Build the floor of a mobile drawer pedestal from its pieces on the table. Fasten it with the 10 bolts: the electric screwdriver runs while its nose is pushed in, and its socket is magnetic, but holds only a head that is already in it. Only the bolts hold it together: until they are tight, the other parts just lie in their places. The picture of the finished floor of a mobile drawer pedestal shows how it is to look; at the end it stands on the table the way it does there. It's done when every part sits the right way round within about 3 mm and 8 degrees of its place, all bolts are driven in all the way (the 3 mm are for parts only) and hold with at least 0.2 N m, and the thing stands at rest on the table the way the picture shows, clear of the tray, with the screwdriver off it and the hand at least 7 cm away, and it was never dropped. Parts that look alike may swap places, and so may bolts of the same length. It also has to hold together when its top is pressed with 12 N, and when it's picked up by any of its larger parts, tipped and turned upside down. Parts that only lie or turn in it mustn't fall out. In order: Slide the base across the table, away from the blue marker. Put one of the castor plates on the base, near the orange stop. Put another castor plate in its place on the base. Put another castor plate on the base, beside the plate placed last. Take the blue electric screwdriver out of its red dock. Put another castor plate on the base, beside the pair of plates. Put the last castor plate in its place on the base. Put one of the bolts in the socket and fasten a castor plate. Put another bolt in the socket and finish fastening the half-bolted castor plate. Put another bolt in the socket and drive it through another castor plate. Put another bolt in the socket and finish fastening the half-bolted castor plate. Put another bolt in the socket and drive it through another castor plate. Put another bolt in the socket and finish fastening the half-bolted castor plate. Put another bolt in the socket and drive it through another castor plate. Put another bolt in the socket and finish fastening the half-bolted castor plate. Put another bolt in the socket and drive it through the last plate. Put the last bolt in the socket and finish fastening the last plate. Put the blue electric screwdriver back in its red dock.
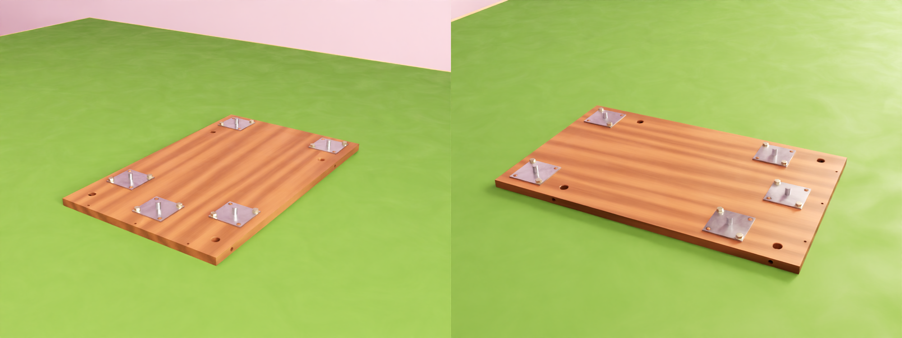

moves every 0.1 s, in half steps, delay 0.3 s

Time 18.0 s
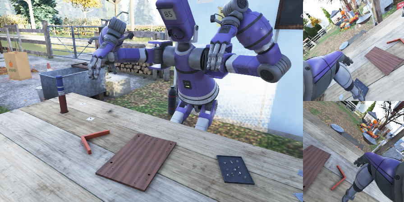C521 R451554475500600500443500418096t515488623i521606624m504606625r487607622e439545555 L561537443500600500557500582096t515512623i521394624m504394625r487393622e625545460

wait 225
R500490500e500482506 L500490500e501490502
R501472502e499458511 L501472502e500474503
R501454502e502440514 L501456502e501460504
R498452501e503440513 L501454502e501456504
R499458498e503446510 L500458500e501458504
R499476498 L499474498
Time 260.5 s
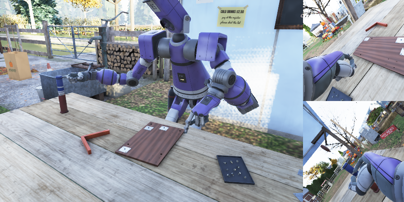C521 R383582562526498404404495474005t517533606i518561608m506543574r490540566e467597623 L549601439501600501582499557000t533422594i528390621m505460564r490462559e617593490

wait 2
Rt500499501i499501501
Rt501493509i499509510m499500508r500499504
Rt500480517i497525517m498512533r500501523
Rt501464517i500537515m497541548r498524549
Rt500465509i503531506m498555540r498552552
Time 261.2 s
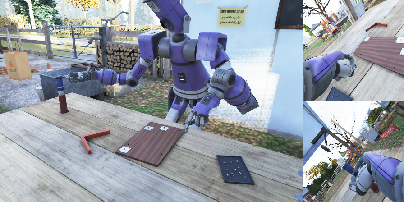C521 R383582562526498404404495474005t517533606i518561608m506543574r490540566e466597623 L549601439501600501582499557000t533422594i528390621m505460564r490462559e617593490

Rt498474500i504519499m499547519r497564532
Rt497488497i504507498m501528503r500542509
Rm501514500r500518498
Rr500509498
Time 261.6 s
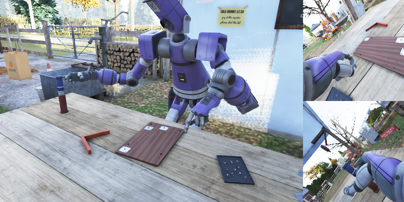C521 R383582562526498404404495474073t518500626i517598626m503576622r488558614e466597623 L549601439501600501582499557000t533422594i528390621m505460564r490462559e617593490

Rm500503500
hold
Rr500501500
hold
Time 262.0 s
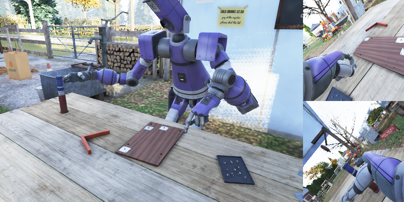C521 R383582562526498404404495474096t516488623i521602625m504605625r488601622e466597623 L549601439501600501582499557000t533422594i528390621m505460564r490462559e617593490

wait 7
R498500499
R493500497
R484500492
R462498486
R441498479
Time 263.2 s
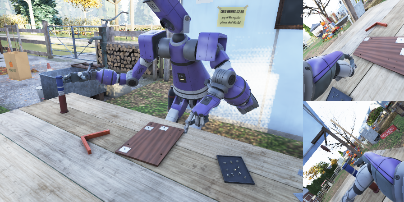C521 R382582562526498404404495474096t515488623i521602625m504606625r487607622e466597623 L549601439501600501582499557000t533422594i528390621m505460564r490462559e617593490

R435498469
R443500462
R467500453500502500500
R491500445
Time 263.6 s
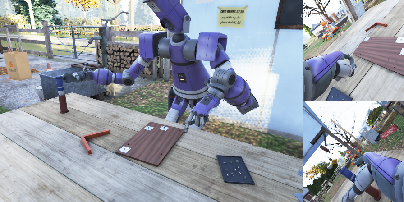C521 R373581559527498404404494474096t515488623i521602625m504606625r487607622e459594619 L549601439501600501582499557000t533422594i528390621m505460564r490462559e617593490

R509502440
R516500439
R517500437
R516500439
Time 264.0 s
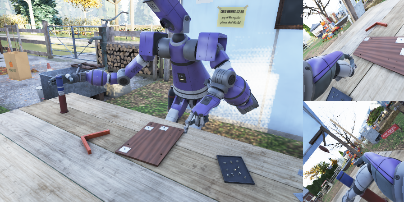C521 R368582548526498404404494474096t515488623i521603625m504606625r487607622e452591611 L549601439501600501582499557000t533422594i528390621m505460564r490462559e617593490

R517502442
R516500443
R513500453
R510500465
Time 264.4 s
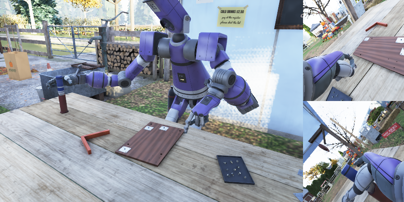C521 R371582536526498403404495474096t515488623i521603625m504606625r487607622e453594607 L549601439501600501582499557000t533422594i528390621m505460564r490462559e617593490

R507500477
R506500483
R502500490
hold
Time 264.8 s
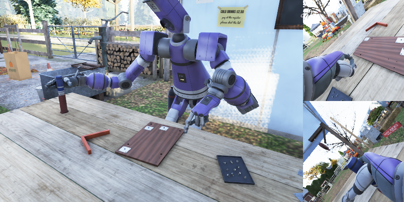C521 R374582527526498403404494474096t515488623i521603625m504606625r487607622e454596603 L549601439501600501582499557000t533422594i528390621m505460564r490462559e617593490

R501500498
hold
R500500500
hold
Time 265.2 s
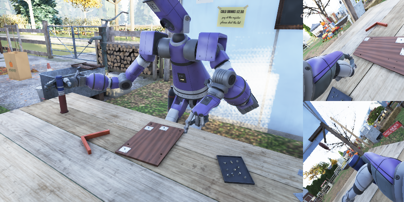C521 R374582525526498403404495474096t515488623i521603625m504606625r487607622e454597602 L549601439501600501582499557000t533422594i528390621m505460564r490462559e617593490

hold
Rt500500501
Rt501503501i500491502m500497500
Rt507520504i500460497m500478498r500485502
Rt514547500i500437471m501441475r501448490
Rt516565485i500450444m501440452r502432462
Rt512557478i500479443m502460444r503449438
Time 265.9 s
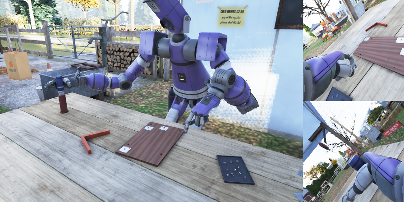C521 R374582525526498403404495474096t515488623i521601626m504606625r487607622e454597602 L549601439501600501582499557000t533422594i528390621m505460564r490462559e617593490

Rt505534480i500500468r502480448
Rt502512491i500504488m500498486
Rt501507493i500504490m500500490r500503486
Rt500507495i500504489m500501489r500504485
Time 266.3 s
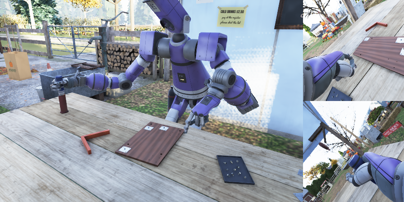C521 R374582525526498403404495474000t532550615i521538578m506542582r489538587e454597602 L549601439501600501582499557000t533422594i528390621m505460564r490462559e617593490

Rt501504496i500505488m500501488r500505484
R497502507502500501500t500507496i500507488m500502487r500506484
Rt500505496i501508487m500502486r500507483
Rt500506495i501508486m500503485r500508484
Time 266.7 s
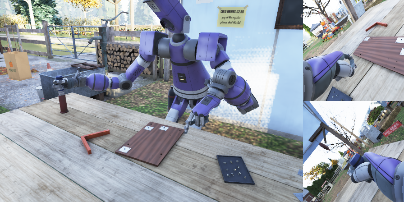C521 R375581524526497403404495474000t534560606i520537574m505539576r490534571e455597602 L550601439501600501582499557000t533422594i528390621m505460564r490462559e617593490

Rt500506495i501509486m500504484r500509482
R496502509t500506495m500505484
R496500509t500507496i501509486m500506484
R497494507m501506484
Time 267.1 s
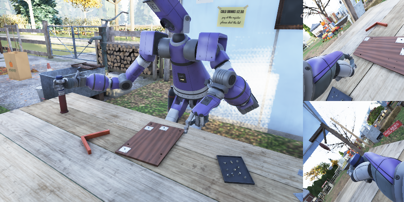C521 R375581524526496404404495474000t535562603i520536572m505537574r490533569e455597601 L550601439501600501582499557000t533422594i528390621m505460564r490462559e617593490

R497486507t499507496i501508485m501506483r500510482
R497468507t499508496
R496452509m500506483r500510482
R497436507505500503500t499509495m500506483r500510482e477470534
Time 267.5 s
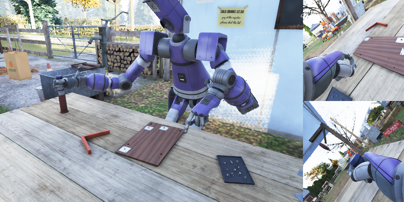C521 R375581524526496404404495474000t535563602i520536572m505536573r490533569e455597601 L549601439501600501582499557000t533422594i528390621m505460564r490462559e617593490

R499426502t498509494m500506482
R502416501r500510481
R506414501504498502500t498510494
R518424495504496502500t498510494
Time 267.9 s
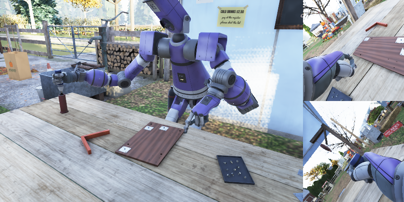C521 R374571524526496404404495474000t535563603i520536571m505536572r491532568e452594605 L549601439501600501582499557000t533422594i528390621m505460564r490462559e617593490

R530434488504492502500i501509485r501510481
R550454479504486502500t498510493m501507483
R567472472504482500500
R582484463503478499500t498511493
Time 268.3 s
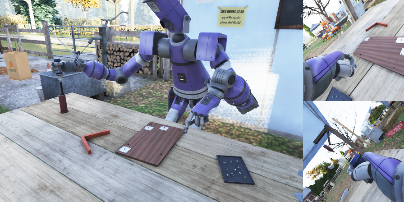C521 R377555523528496404404494472000t535564603i519536571m505535571r491531567e448588609 L549601439501600501582499557000t533422594i528390621m505460564r490462559e617593490

R590490459502476501500t498511493
R595496459502474501500
R597500460502472501500t498511492
R597500460500472500500
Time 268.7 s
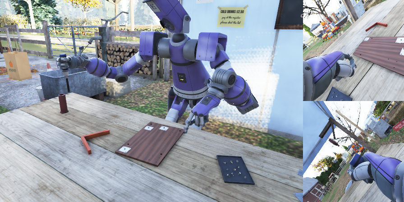C521 R389550518539498408408495461000t535564602i519535571m505535571r491531566e447586612 L549601439501600501582499557000t533422594i528390621m505460564r490462559e617593490

R597498460499474502500
R594496461501474503500t498511492e499502493
R597496460502472501500
R597498460502472501500t497512492
